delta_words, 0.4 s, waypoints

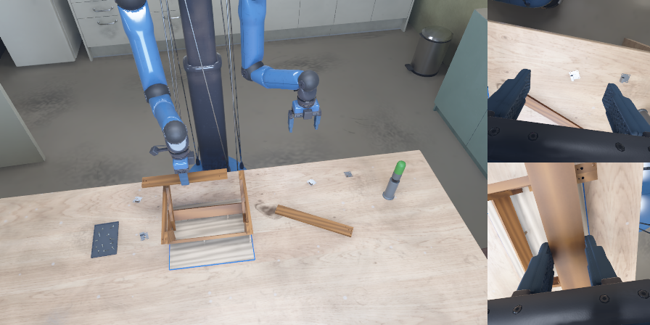R -244 1051 887, 0 100 0, -11 0 99, 41. L 210 1041 1130, 0 100 0, 99 0 13, 94. Base. Camera 2051, -2 74 67, 100 3 0

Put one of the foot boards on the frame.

R left 1 tipaway 0 close 10 L left 1 up 1 tipaway 0 B479552499
